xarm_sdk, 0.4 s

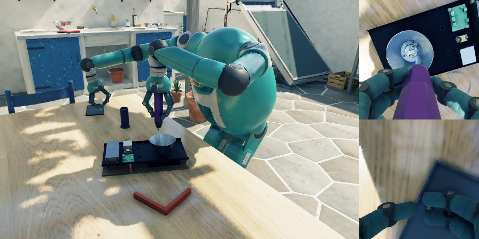R 483 -449 32, -22 10 -97, 97 16 -21, 7, tips 0 -13 130, 12 11 131, -12 12 131. L 443 144 186, 3 2 -100, 76 -65 1, 23, tips 0 20 145, 12 -20 146, -12 -19 146. Base. Camera 892 1031 590, -48 -78 -39, -86 52 1
right.set_servo_cartesian([483.2, -449.0, 31.9, -167.9, -7.4, 97.7])
right.set_gripper_position(48)
right.move_thumb(0.0, -12.6, 129.7)
right.move_index(11.5, 11.4, 130.9)
right.move_middle(-11.5, 11.7, 130.6)
left.set_servo_cartesian([443.0, 144.1, 185.9, 179.3, -1.9, 49.1])
left.set_gripper_position(153)
left.move_thumb(0.0, 20.2, 145.2)
left.move_index(11.5, -19.9, 145.8)
left.move_middle(-11.5, -19.2, 145.9)
base.move(0.0, 0.0, 0.0)

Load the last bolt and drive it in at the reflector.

right.set_servo_cartesian([485.2, -448.7, 32.4, -173.5, -11.6, 126.8])
right.move_thumb(0.0, -12.7, 129.6)
right.move_index(11.5, 11.1, 130.9)
right.move_middle(-11.5, 11.8, 130.5)
left.set_servo_cartesian([443.1, 144.2, 187.4, 179.3, -1.9, 49.1])
left.set_gripper_position(51)
left.move_thumb(0.0, 6.2, 140.1)
left.move_index(11.5, -8.1, 141.9)
left.move_middle(-11.5, -8.4, 142.0)
